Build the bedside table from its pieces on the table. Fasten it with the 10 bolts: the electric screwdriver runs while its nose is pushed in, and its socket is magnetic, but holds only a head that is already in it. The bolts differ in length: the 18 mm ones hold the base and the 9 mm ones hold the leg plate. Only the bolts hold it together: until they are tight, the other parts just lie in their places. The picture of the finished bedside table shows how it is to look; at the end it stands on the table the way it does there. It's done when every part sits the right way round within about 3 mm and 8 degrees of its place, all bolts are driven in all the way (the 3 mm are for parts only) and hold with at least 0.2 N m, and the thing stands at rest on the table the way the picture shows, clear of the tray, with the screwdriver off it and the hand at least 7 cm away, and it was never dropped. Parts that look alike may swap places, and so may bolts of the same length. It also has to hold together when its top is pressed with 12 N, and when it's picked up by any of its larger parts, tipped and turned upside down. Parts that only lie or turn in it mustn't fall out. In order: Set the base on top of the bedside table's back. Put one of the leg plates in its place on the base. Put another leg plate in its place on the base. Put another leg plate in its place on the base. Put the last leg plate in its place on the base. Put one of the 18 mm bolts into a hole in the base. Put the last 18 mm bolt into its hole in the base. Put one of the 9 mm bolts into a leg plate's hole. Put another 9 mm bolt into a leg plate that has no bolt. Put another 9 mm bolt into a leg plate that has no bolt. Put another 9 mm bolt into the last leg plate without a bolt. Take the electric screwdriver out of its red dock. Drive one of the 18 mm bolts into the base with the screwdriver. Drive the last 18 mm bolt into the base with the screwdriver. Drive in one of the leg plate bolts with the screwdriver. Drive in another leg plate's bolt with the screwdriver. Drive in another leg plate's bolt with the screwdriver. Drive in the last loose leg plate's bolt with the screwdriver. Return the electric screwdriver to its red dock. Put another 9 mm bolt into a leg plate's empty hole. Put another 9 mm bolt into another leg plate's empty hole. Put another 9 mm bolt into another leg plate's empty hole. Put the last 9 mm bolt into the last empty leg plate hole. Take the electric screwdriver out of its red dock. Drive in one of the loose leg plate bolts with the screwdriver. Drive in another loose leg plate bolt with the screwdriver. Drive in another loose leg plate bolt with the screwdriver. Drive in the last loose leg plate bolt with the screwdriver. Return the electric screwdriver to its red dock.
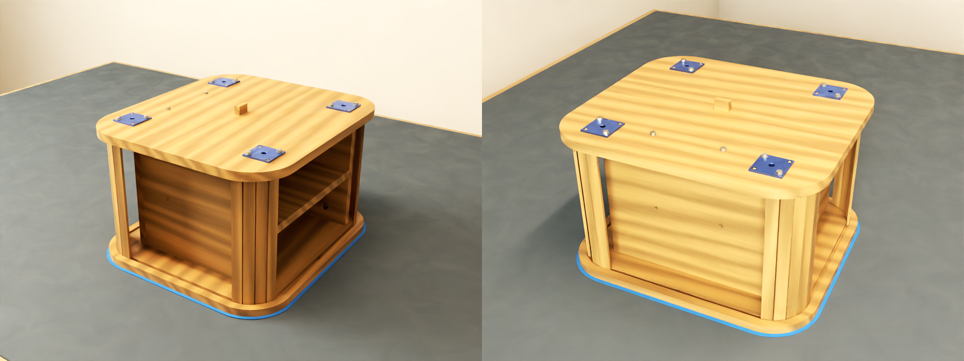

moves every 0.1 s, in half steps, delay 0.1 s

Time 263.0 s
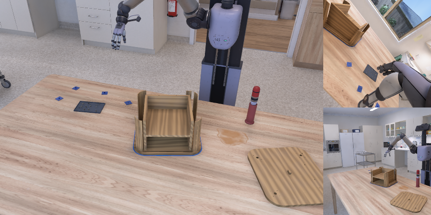C534 R444660638500600500469500405081t513490603i518589604m503589605r489590602e511577650

R502498501
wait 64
R504498495t500504501i500498501m500499500r500498500
R507500490498498501500t500514503i500492502m500496500
R515500477494494500500t501526504i499486504m500492501r500494500
R523502463487492501500t502542500i499476503m500485501r500492500
R529504448483488501500t501532498i499481501m500488500r500493500e504498499
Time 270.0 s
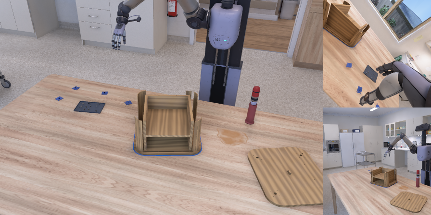C534 R445660636499600499471498404062t513507607i517579607m503584606r490586602e512577650

R533504434479486502500t502529493i500482499m500489499r500495500
R537504427477484502500t502524486i500476492m500476496r500491500
R540504424477482502500t499485500i501499498m500487500r500481500e501502490
R543506421475482501500t498482503i501501499m500488500e500506484
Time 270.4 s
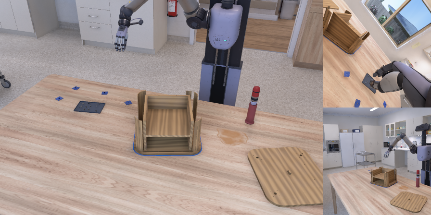C534 R450661626499599487478488403001t515544599i517551604m503563604r490576602e513577650

R547508413472480503500t498480506r500487500
R550508402470478502500r500492500
R554508395466476503500
R556506389464474502500
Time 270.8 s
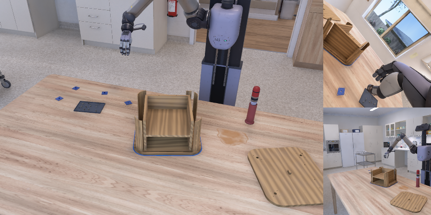C534 R458663611500596473489473404022t513523604i518557605m503557605r490559602e512578649

R557506385462474502500
R560506384462474502500
R562506382462474502500
R559506386464474502500
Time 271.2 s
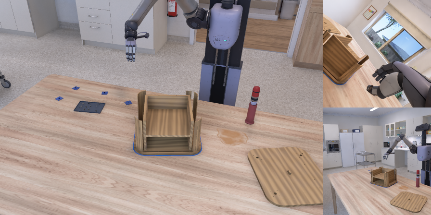C534 R467664593505589455503455411022t513522605i518557605m503557605r490557602e508581648

R555506393466476503500
R544506410470480502500
R533506434477486502500
R522504458
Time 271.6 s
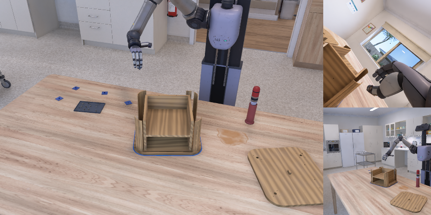C534 R475665575511579440515439422022t513522605i518557605m503557605r490557602e503587645

R512502479492496500500
hold
hold
hold
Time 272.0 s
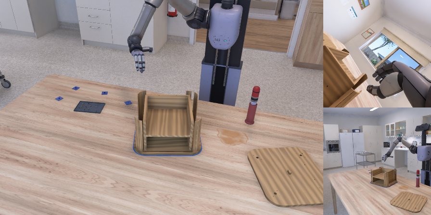C534 R477665572512577437516436425022t513522605i518557605m503557605r490557602e502589644

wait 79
Rt500494501i499507502m500495497r500497499
Rt500483502i498519502m501485484r501485490
Rt500473500i496527500m501482471r502478475
Rt500473498i496525497m501486465r502479461
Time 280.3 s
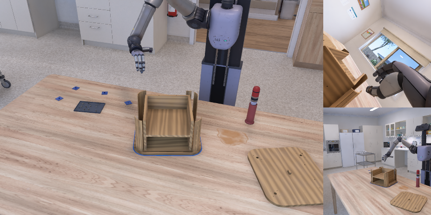C534 R477665572512577437516436425032t513513606i517569607m504546596r490548597e502589644

Rm501495474r501490464
Rm501498488
Rt500496499m501499495r500500493
Rm500500497r500501497
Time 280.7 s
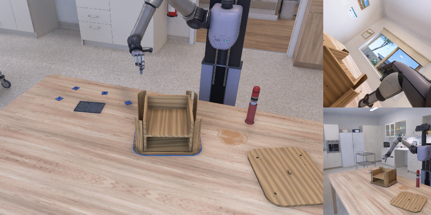C534 R477665572512577437516436425059t513490603i513588604m505536565r491533557e502589644

hold
hold
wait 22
B501502501
B504507505
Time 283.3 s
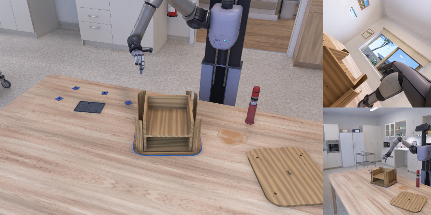C534 R477665572512577437516436425061t513489603i513588604m505537562r491534556e502589644

B509515511
B515524517
B520532523
B524539528
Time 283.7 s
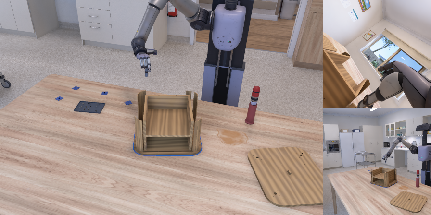C534 R489665558515577438519436426061t513489603i513588604m505537562r491534556e511589631

B527546533
B530551537
B532555539
B533558541
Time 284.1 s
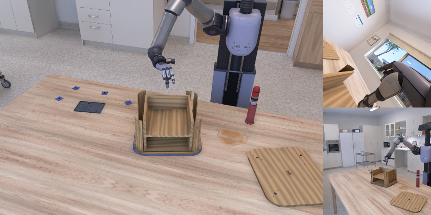C534 R523665525523577440528436428061t513489603i513588604m505537562r491534556e532589604

B534560543
B535560543
B534559542
B532556540
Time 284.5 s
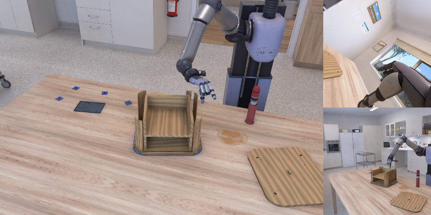C534 R563666495530577444537436432061t513489603i513588604m505537562r491534556e562589575

B530552538
B528547534
B525542530
B521535525
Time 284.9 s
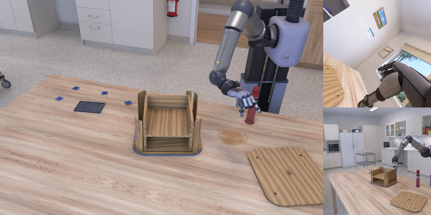C534 R593665478535577447543436436061t513489603i513588604m505537562r491534556e589589555

B516527519
B511518513
B506509507
hold
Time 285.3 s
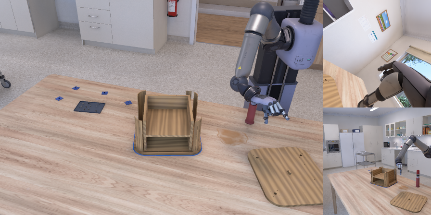C534 R608665471537577448546436438061t513489603i513588604m505537562r491534556e600589547

hold
hold
hold
hold
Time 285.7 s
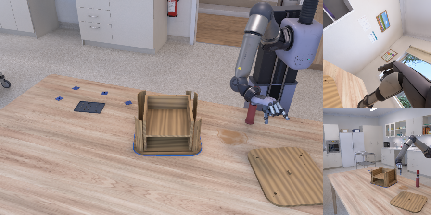C534 R607665471537577448546436438061t513489603i513588604m505537562r491534556e600589547

hold
hold
hold
hold
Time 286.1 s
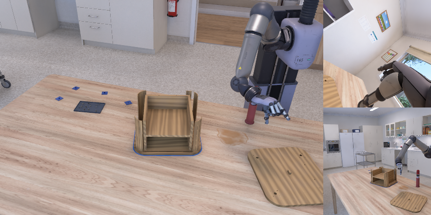C534 R607665471537577448546436438061t513489603i513588604m505537562r491534556e600589547

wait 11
R504502499502500501500
R507508496506502500500
R513518491513504499500e502506492
R519530485521508498500e503510490
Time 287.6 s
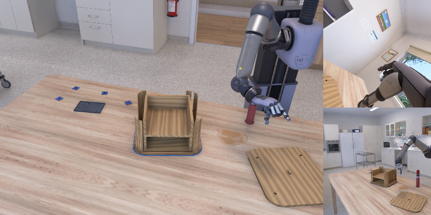C534 R608667470537578450545438436061t513489603i513588604m505537562r491534556e601589546

R527542478530510498500e502512486
R532554474538514498500e505516481
R537562471544520500500e508518477
R542570470550526499500e511522474
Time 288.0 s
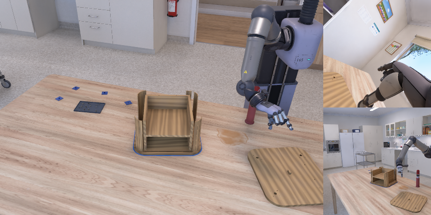C534 R612675467535586463540451423061t513489603i513588604m505537562r491534556e601592544

R546574469552532500500e514526473
R548576468554538501500e514530471
R550578470554544501500e515534469
R549574472553552502500e515536467
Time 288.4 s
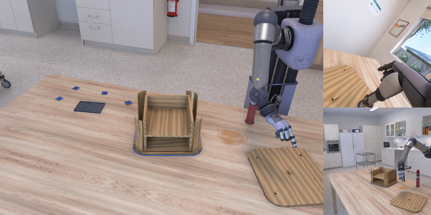C534 R619688463530594484523476406061t513489603i513588604m505537562r491534556e604596539

R546570476551560504500e515538467
R545564479548566507500e517540467
R540554484543572508500e517542469
R536546489537578508500e517544469
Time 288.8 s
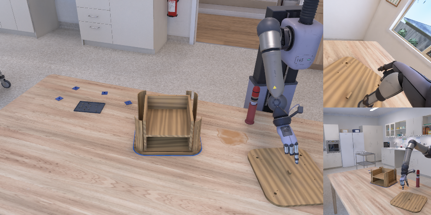C534 R627699460525597501490503401061t513489603i513588604m505537562r491534556e606603534

R531534494532582511500e518544472
R525524499525584513500e518544474
R522514504520586516500e517544476
R516506511514586516500e517544478
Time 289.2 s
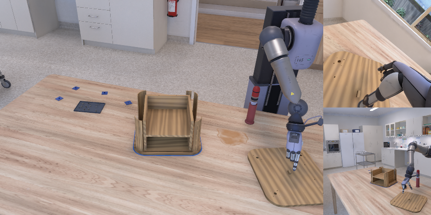C534 R631704459521598506448517416061t513489603i513588604m505537562r491534556e609610530

R512498518512584518500e516542482
R506490522507580519500e513540485
R503484526505576518500e512538487
R500480529503570519500e510534488
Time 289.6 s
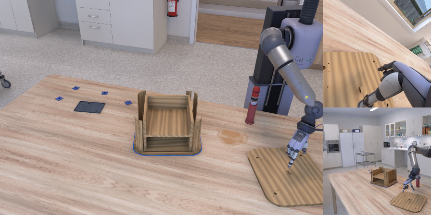C534 R632703462514599503416514448061t513489603i513588604m505537562r491534556e611616527

R498480531501562519500e509532490
R496478528501554517500e508528492
R497480526502546515500e508524494
R497482524501538513500
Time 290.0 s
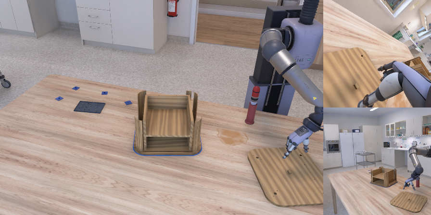C534 R631701466506600501403506477061t513489603i513588604m505537562r491534556e612621526

R499484518501528511500e505514495
R500490515500518508500
hold
hold
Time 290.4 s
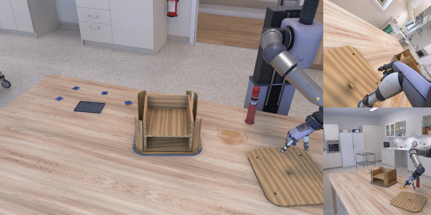C534 R630699468501600500401501490061t513489603i513588604m505537562r491534556e613622525

hold
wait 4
Rt500502500i499499500
Rt500504501i500496501
R501500502t500513503i500487503m500500498r500500498
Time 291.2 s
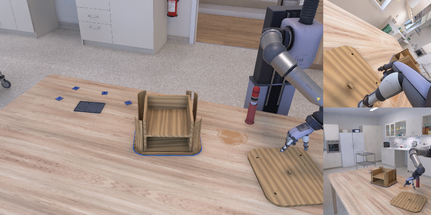C534 R630699468501600500400501490059t513490603i513587605m505537562r491534556e613622525

R501504502t501526503i501475502m500500497
R501508502t501538501i502466498r500500497
R502512501t501534498i502471495m500500497
R502514501t501528495i502476492m500500497r500500498
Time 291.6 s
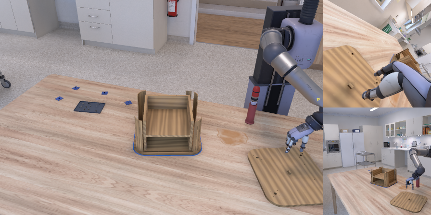C534 R630700468501600501400501490014t513519607i514554608m505537560r491534553e613623525

R503516503t501511496i501493496r500500498
R503518503t501509495i501496496m500500497r500500498
R503522503t501501498i500502499r500500498
R501528502500502500500t501508496i500495496m500500498r500500498
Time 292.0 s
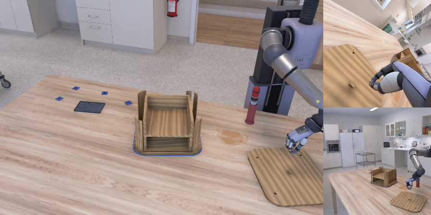C534 R631703468501600500400501490000t514535603i516543602m505537556r491534551e614624524

R501546502t501508496i500494496m500500498r500501498
R501564502m500500498r500501498e514544494
R501566502i501495497m500500498r500501498
R504556501t503511490i503490485m500501498
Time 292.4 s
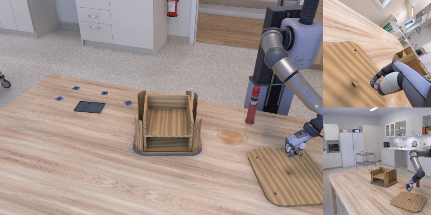C534 R631711468501600501400501491000t514536602i515544601m505537554r491535548e616630524

R504534501t504512479i505490474r500501499
Rt503510473i504491476
R501506502t502509478i503492484
Rt500496499i499502504m500499507r500499505
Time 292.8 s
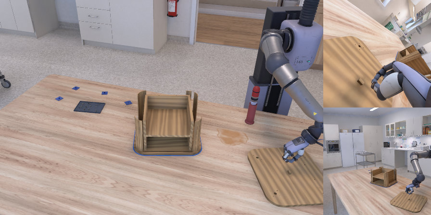C534 R631716468501600501400501491000t515536589i517544586m505538552r491536547e618633523

Rt498491504i498510506
Rt498489505i497513507m500499506
Rt499489503i498511502r500499505
Rm500500502
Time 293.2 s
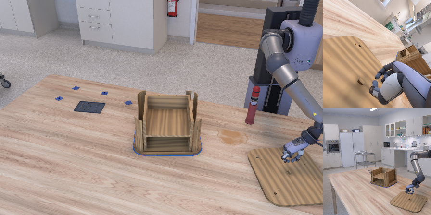C534 R631717468501600501400501491006t514526591i515554591m505537559r491535552e618633523

Rt500497500m500500503
Rm500500503
hold
hold
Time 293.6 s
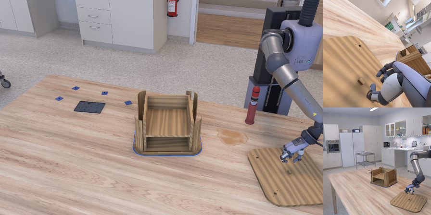C534 R631717468501600501400501491012t514522591i514557592m505537562r491534555e618633523

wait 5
R502502501
R502510499
R504522495t500501500i500499500
R504536493
R503546488
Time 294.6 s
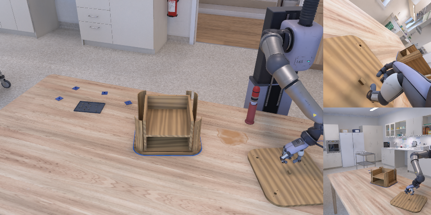C534 R631719468501600501400501491012t514522591i514557592m505537562r491534555e619635523

R501550488
R503544490
R502534494
R503524497
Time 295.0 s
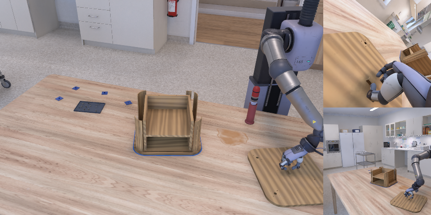C534 R631727466501600501400501491011t514523591i514556592m505537562r491534555e623641522

R502516499
R502512501
R501508502
R501508502
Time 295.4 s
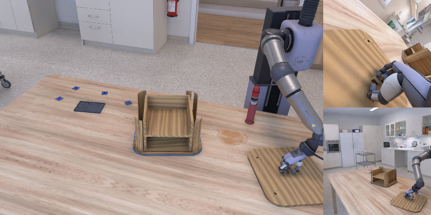C534 R631729465501600501400501491011t514523591i514556591m505537562r491534555e625643522

hold
Rt501500500
Rt500502499i500498500
Rt501505498i501495498m500500498r500500498
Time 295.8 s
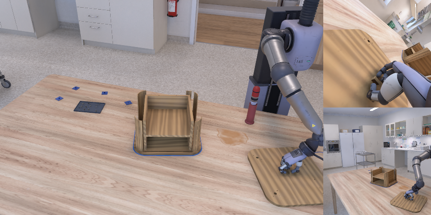C534 R631729465501600500400501491011t514523590i514556591m505537562r491534555e625643522

Rt501508497i501492497m500500497
Ri501494498r500500497
Rt501505499i501495499m500500497
Rt501509497i501493498m500500497r500500498
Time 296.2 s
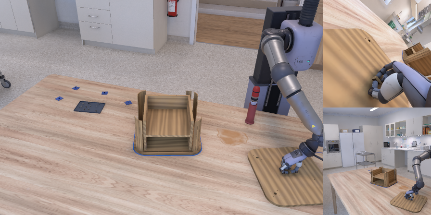C534 R632730465501600500400501491001t515529588i516549588m505537559r491534553e625643522

Rt502513494i502490495r500500498
R498500501m500500497r500500498
Rt502515493i502487494r500500498
Rt502515492m500500498r500500498
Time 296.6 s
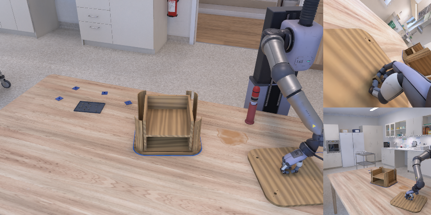C534 R632730465501600500400501491000t515531588i517548589m505537555r492534550e625643522

Rt502516492i502486493m500500498r500501498
Rt502516491i502486492r500501498
Rm500501498
Rt502517490r500501499
Ri503486491r500501499
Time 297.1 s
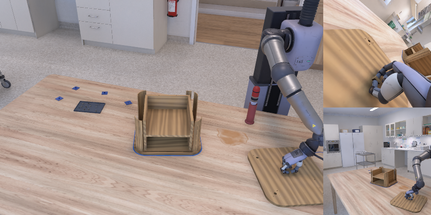C534 R632729465501600500400501491000t515530589i516547590m505538553r491536547e625643522

hold
Rr500501499
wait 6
R498500501
R498496501
R498490501
R498482501501500498500
R497470503500500494500t503519489i504485490
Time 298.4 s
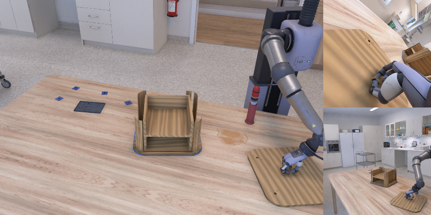C534 R631729465501600501400501491000t515531590i516547590m505538553r491536547e624642522

R497460503501500490500i504484489e466472503
R499448504500500485500
R498448501500500485500t503519487
R498450499500500485500t503519486
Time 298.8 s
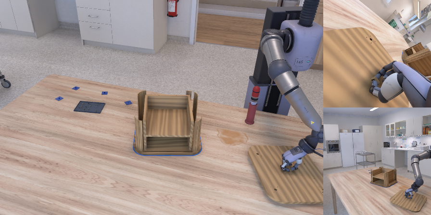C534 R631724465506600501401506491000t515531592i516546591m505538553r491536547e619637523

R500458500501500488500t503520485
R500468500501500490500
R501478502
hold
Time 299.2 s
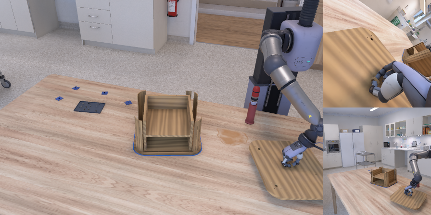C534 R631718465513599502401513491000t515531592i516546591m505538553r491536547e615634524

R501490502501500498500
Ri504484489
hold
hold
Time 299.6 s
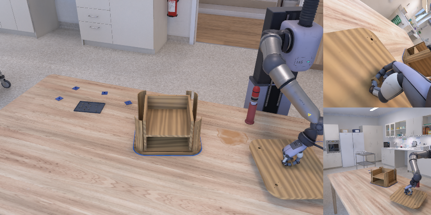C534 R631718465514599502401514491000t515531592i516546591m505538553r491536547e615634524

hold
hold
hold
hold
